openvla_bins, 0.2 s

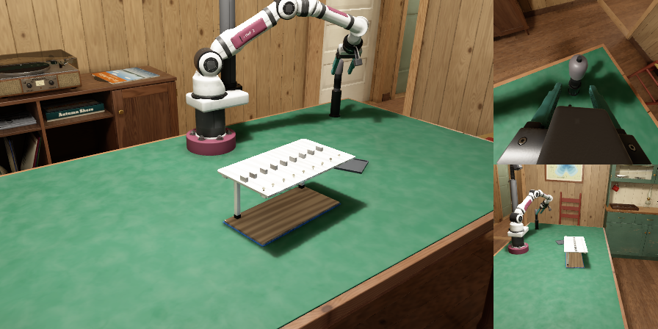R 371 -365 1720, -5 44 90, 100 -4 8, 55. Camera 570, 0 -91 -41

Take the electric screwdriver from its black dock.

128 132 137 128 128 128 174
